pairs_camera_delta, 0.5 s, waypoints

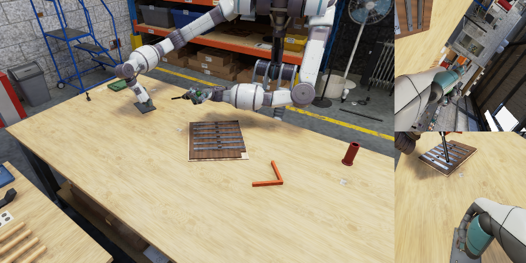R -292 -186 1565, 22 26 94, 37 87 -33, 0, tips 24 50 133, 28 65 135, 9 55 84. L -38 -229 1219, -56 -52 -64, 37 -85 37, 0, tips 83 -118 98, 32 -53 94, 7 -46 85. Base. Camera 844, -3 -80 -60

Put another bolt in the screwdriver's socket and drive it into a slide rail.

R: position x=+11 y=+0 z=-8 rotation rx=+5.0 ry=+10.4 rz=+11.5 grip=+1 thumb thumb_x=+0 thumb_y=+1 thumb_z=-1 index index_x=+0 index_y=-1 index_z=+0 middle middle_x=+0 middle_y=+0 middle_z=+0 | L: position x=+0 y=-1 z=-1 rotation rx=+0.3 ry=+0.0 rz=+0.0 thumb thumb_x=-1 thumb_y=+0 thumb_z=+0 index index_x=+0 index_y=+0 index_z=-3 middle middle_x=+0 middle_y=-3 middle_z=-4 | base forward=+0 left=+0 turn_left=+0.0
